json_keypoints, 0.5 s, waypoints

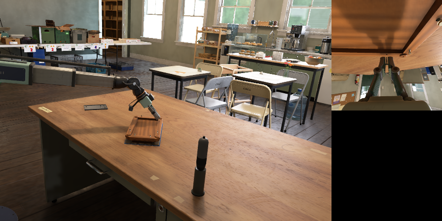R 863 -449 71, 47 -39 -79, 64 77 0, 6. Base. Camera -148 -1502 578, 68 66 -31, 71 -70 6
{"arm": {"points": [806.3, -402.0, 165.9, 854.3, -458.8, 70.8, 870.9, -438.9, 70.9]}, "base": [0.0, 0.0, 0.000]}

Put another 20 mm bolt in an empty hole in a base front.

{"arm": {"points": [806.5, -401.8, 160.0, 856.1, -456.6, 64.9, 869.1, -441.0, 64.9]}, "base": [0.0, -0.4, 0.000]}
